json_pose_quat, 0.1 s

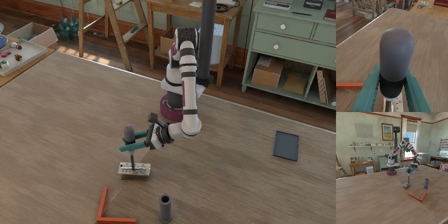R 444 10 958, 31 -85 -43, -94 -34 -1, 34. Camera 989 457 1718, -66 -34 -67, -45 89 -1
{"arm": {"position": [0.444, 0.010, 0.958], "rotation": [0.304, 0.690, -0.488, 0.440], "gripper": 0.034}}

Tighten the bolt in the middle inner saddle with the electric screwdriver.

{"arm": {"position": [0.443, 0.010, 0.955], "gripper": 0.000}}
